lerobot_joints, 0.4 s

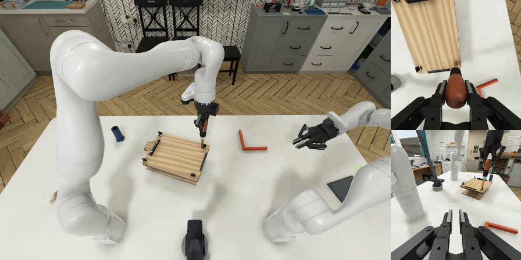R joints -70 67 -46 82 -8 103 132, 345 -446 968, -31 92 -23, 95 32 0, 13. L joints 51 29 7 77 -4 74 -107, 408 -40 1022, 0 -1 -100, 89 -45 1, 34. Camera -84 -1 1581, 63 -1 -77, -1 -100 0
{"right_j1.pos": -70.1, "right_j2.pos": 66.6, "right_j3.pos": -46.3, "right_j4.pos": 82.4, "right_j5.pos": -8.0, "right_j6.pos": 103.4, "right_j7.pos": 132.2, "right_grip.pos": 15, "left_j1.pos": 50.5, "left_j2.pos": 28.6, "left_j3.pos": 6.9, "left_j4.pos": 77.2, "left_j5.pos": -3.9, "left_j6.pos": 73.9, "left_j7.pos": -106.6, "left_grip.pos": 40}

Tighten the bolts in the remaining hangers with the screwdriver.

{"right_j1.pos": -70.1, "right_j2.pos": 66.6, "right_j3.pos": -46.3, "right_j4.pos": 82.4, "right_j5.pos": -8.0, "right_j6.pos": 103.4, "right_j7.pos": 132.2, "right_grip.pos": 15, "left_j1.pos": 50.6, "left_j2.pos": 28.3, "left_j3.pos": 6.9, "left_j4.pos": 77.4, "left_j5.pos": -3.7, "left_j6.pos": 73.6, "left_j7.pos": -106.4, "left_grip.pos": 0}
